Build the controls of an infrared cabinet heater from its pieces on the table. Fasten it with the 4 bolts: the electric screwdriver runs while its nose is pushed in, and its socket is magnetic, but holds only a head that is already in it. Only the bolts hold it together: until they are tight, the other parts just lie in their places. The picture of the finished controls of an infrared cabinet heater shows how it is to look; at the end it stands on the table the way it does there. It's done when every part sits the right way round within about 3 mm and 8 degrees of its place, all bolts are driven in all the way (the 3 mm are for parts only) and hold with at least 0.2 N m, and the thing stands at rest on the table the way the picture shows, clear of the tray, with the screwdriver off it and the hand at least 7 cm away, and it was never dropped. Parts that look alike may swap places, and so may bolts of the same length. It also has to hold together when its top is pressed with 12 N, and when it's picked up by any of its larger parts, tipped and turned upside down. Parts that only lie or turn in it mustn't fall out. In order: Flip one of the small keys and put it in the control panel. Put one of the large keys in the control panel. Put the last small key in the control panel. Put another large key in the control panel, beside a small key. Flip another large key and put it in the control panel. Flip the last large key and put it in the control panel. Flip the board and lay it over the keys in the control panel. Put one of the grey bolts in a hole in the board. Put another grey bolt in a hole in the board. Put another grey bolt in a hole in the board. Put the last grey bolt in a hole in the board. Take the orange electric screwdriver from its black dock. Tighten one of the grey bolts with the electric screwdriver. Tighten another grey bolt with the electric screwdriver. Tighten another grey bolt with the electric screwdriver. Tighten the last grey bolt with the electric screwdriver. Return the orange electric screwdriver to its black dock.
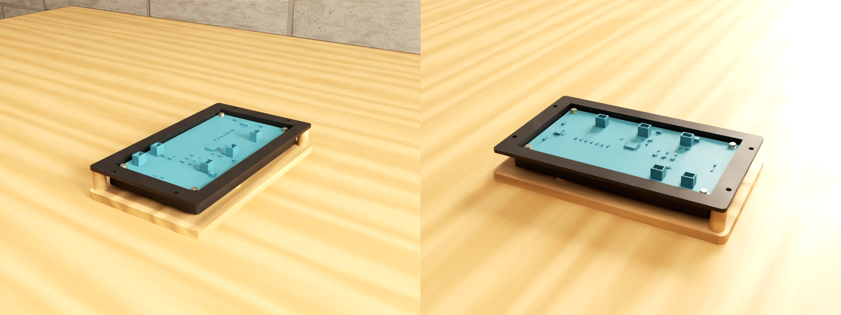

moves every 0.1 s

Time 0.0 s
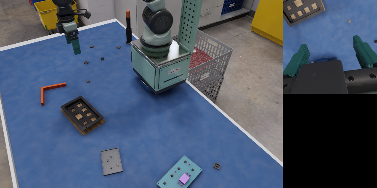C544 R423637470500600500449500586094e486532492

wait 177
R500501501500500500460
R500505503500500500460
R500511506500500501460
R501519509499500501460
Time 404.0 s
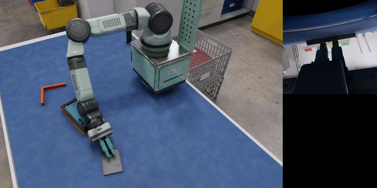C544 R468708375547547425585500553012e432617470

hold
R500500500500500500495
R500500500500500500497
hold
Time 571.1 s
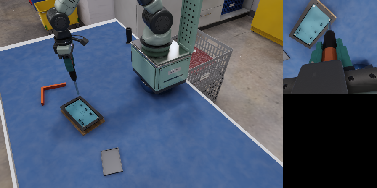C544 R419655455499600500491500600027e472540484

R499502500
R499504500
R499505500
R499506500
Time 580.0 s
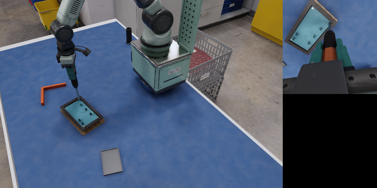C544 R420665453496600504491496599027e468544477

R511502488507500506500
R513503487508500507500
R515503486510500509500
R516504486510500509500
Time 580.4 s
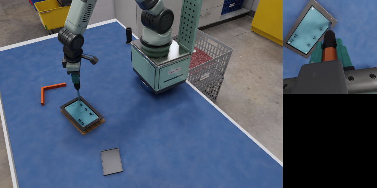C544 R424666449485598515492483598027e477544464

R515505486510500509500
R514505485510500508500
R511505487509500507500
R509504489507500506500
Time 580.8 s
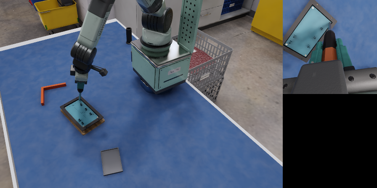C544 R431668442471591530496467594027e488549450

R505499494505500505500
R502496497503500503500
hold
R500498499501500501500
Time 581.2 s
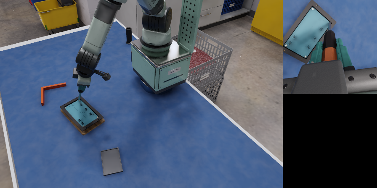C544 R432668441466588535497462593027e492550446

hold
hold
hold
hold
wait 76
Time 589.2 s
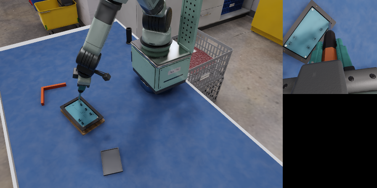C544 R432668441466587535498462592027e492550445

R500497501
R499492503500500499500
R497487508500500498500
R493488518499500496500
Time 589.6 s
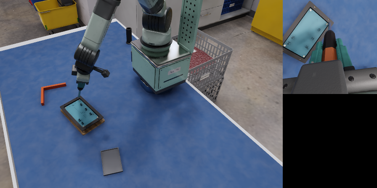C544 R431665443468588535497462592027e492548448

R488490529499500494500
R483490538499500492500
R481489544498500491500
R479488548498501490500
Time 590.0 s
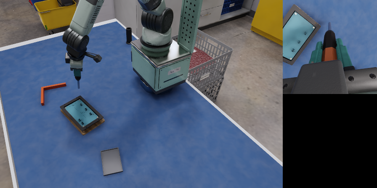C544 R424661459479592533493465593027e484543460

R480488549498501490500
R481487551497500490500
R485488552497500491500
R489488552497500492500
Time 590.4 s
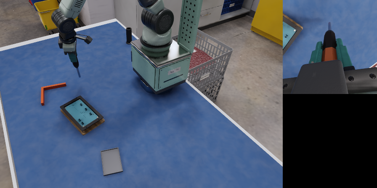C544 R417657478491595529489470595027e476540476

R492488552496500493500
R496487552496500494500
R500488553496500495500
R506489553495501496500
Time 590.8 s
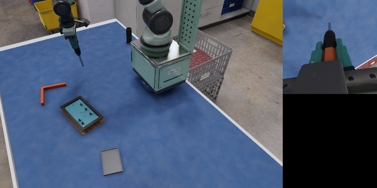C544 R416651502501598522487478597027e474538490

R511490554494501497500
R512490554494501498500
R513490553495501499500
R514490554495501499500
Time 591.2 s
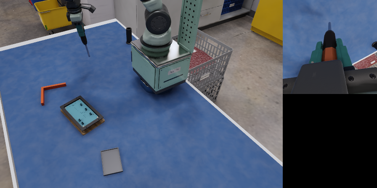C544 R421647525504599513488487598027e477535502

R515491553494501499500
R514491553494501498500
R514490554494501498500
R515489554494501499500
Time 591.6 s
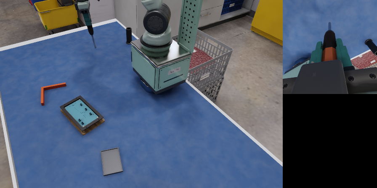C544 R427644547506600504489497599027e479535513

R518489553495501499500
R521490550496500499500
R525490550496500500500
R529490548497501501500
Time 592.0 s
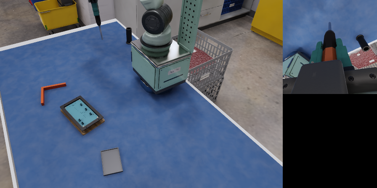C544 R436639568507600497490504599027e481536523

R532490548
R535491545500501501500
R538492544
R539493539500500502500
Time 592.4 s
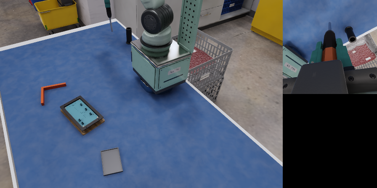C544 R451636587505600496491505599027e485536530

R541494537501500502500
R542495536502501502500
R540496533502501502500
R538497529502500502500
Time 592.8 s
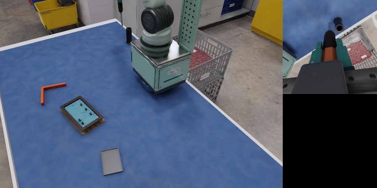C544 R466635600502600497491503600027e491536536

R533498524502500502500
R525502518
R515509512501500501500
R506521507
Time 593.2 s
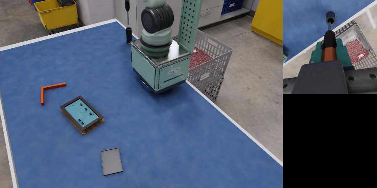C544 R477637608499600499491500600027e494537540

R502531503
R499539501
R500540501
R500540500
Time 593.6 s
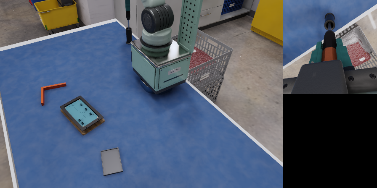C544 R477654609499600499491501600027e491542547

R499536500
R500529499
R501521500
R500515500
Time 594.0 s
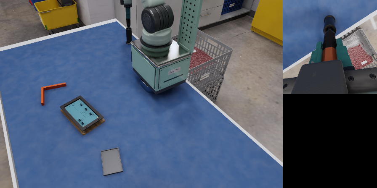C544 R477665609499600500491500600027e488547554

R499513500
R500512500
R500510499
R500505499
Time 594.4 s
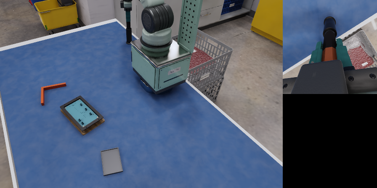C544 R477670609499600500491500600027e487550557

hold
hold
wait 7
R500501500499500500525
hold
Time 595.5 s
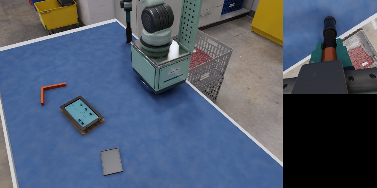C544 R477670609500600499491501600033e487550557

hold
hold
hold
hold
R500497500
